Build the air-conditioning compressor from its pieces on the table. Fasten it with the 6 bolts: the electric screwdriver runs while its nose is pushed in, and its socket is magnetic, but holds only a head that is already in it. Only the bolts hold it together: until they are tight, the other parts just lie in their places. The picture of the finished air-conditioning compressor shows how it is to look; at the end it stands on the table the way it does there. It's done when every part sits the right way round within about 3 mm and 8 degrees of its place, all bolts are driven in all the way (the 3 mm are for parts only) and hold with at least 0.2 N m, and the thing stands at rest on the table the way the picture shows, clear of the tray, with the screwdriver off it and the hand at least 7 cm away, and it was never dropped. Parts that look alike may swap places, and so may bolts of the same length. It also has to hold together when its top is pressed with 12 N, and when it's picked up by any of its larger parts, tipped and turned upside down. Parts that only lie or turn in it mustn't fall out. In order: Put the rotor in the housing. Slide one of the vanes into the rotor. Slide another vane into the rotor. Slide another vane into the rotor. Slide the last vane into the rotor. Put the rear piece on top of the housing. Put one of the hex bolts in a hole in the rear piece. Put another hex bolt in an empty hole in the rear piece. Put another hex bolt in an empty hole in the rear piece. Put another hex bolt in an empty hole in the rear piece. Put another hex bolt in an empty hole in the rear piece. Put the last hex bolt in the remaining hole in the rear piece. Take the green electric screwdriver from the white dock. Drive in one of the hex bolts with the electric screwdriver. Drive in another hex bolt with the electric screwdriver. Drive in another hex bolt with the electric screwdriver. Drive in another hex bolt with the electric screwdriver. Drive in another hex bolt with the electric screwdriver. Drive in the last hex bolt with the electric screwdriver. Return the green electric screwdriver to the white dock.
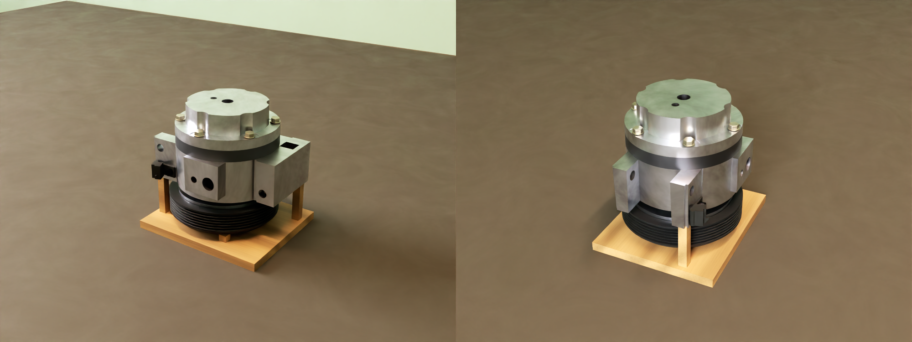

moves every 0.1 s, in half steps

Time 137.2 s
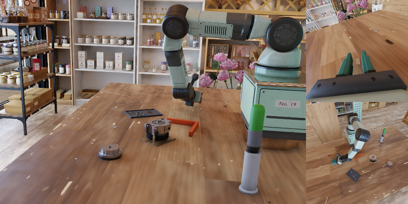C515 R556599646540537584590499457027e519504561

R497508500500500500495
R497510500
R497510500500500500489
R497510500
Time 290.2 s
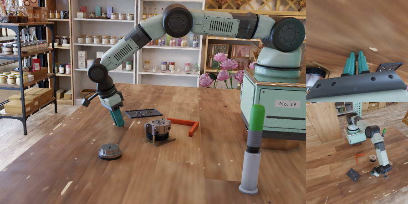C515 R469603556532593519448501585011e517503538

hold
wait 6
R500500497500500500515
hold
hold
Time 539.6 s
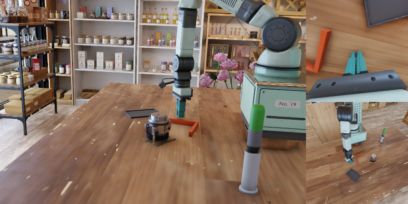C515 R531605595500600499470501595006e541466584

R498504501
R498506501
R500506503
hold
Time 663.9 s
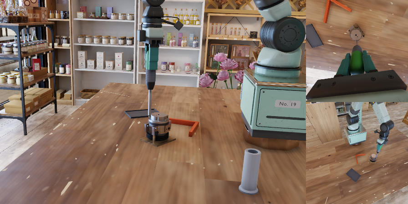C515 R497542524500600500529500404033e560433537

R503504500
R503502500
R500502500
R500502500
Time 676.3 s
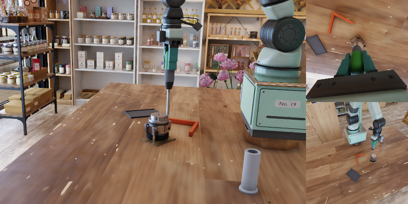C515 R513543529500600500529500404033e571427539

R500504500
R500504500
R500498500
hold
hold
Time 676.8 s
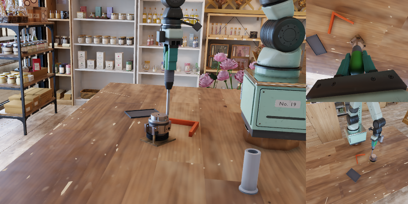C515 R513543529500600500529500404033e571428539

hold
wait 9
R500502500
R502508499
R502512499
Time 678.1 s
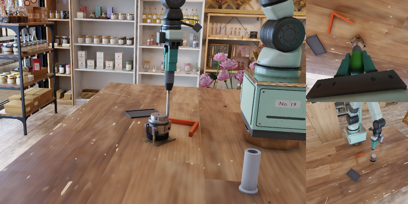C515 R513544529500600500529500404033e570428539

R500512500
hold
hold
R501508502
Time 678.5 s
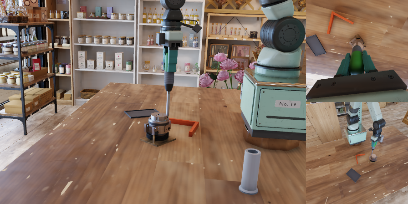C515 R513544529500600500529500404033e570428539

hold
R500508500
R500508500
R500508500
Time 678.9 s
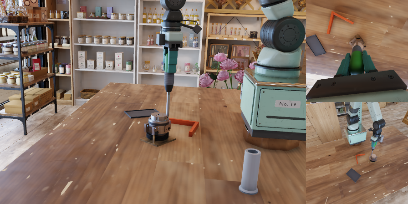C515 R513545529500600500529500404033e569428539

hold
R502508499
hold
R501508502
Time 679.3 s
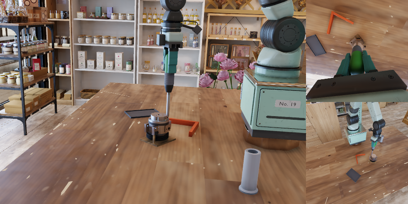C515 R513545529500600500529500404033e569428539

R501510502
hold
hold
hold
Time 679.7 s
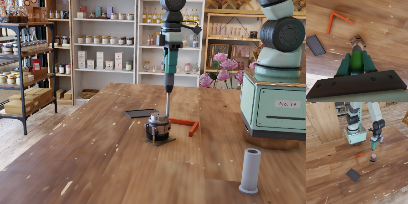C515 R513545529500600500529500404033e569428539

hold
R500510500
hold
hold
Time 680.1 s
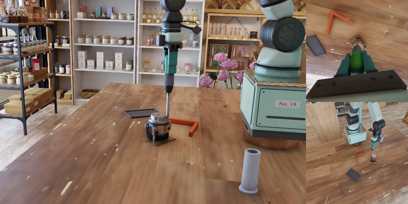C515 R513546529500600500529500404033e569429539

hold
hold
R503510500
hold
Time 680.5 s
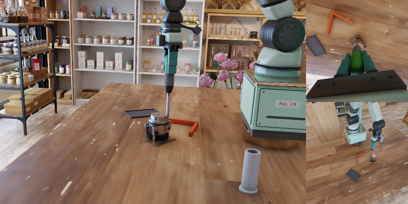C515 R513546529500600500529500404033e569429539

hold
R500510500
hold
hold
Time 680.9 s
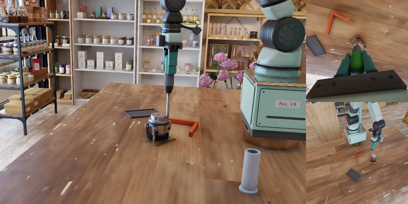C515 R513546529500600500529500404033e568429539

hold
hold
R503510500
hold
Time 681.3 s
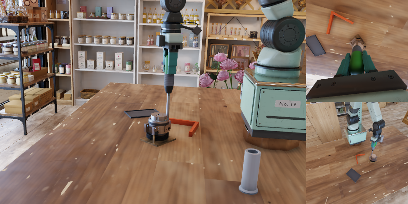C515 R513546529500600500529500404033e568429539

hold
R500510500
hold
hold
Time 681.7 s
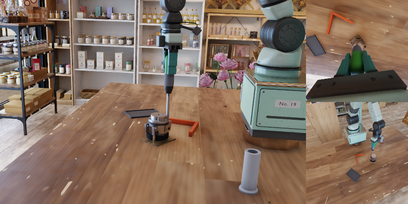C515 R513546529500600500529500404033e568429539

hold
R503510500
hold
hold
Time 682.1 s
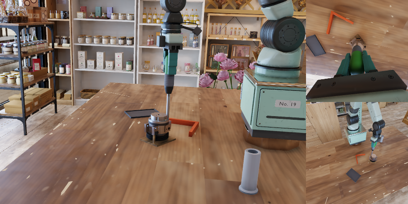C515 R513546529500600500529500404033e568429539

R500510500
hold
hold
hold
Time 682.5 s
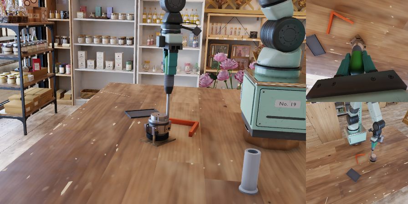C515 R513546529500600500530500404033e568429539

hold
hold
hold
hold
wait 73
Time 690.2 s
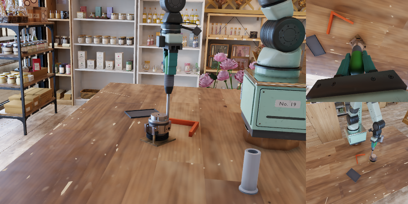C515 R513546529500600500529500404033e568429539

hold
hold
hold
hold
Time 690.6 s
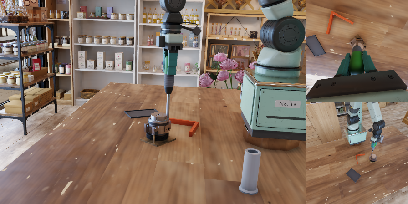C515 R513546529500600500529500404033e568429539

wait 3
R502504499
R502490499
R502474499
R500458500
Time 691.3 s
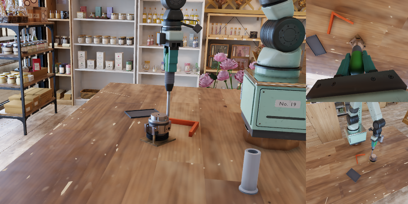C515 R513543528500600500529500404033e570428539

R500446497
R503448490
R511456471
R520472441
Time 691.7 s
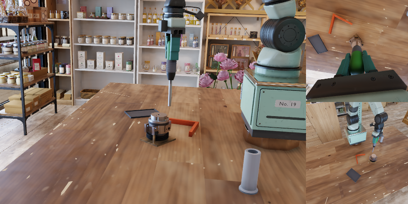C515 R514533524500600500529500404033e577425538

R528486417
R533492403
R538494396
R544496397
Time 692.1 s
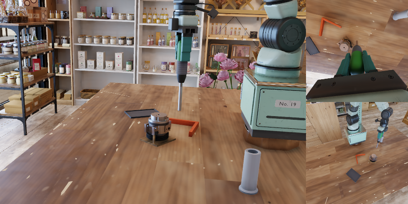C515 R522532504500600501529501404033e580424533

R545496406
R551492406
R554490407
R552492408
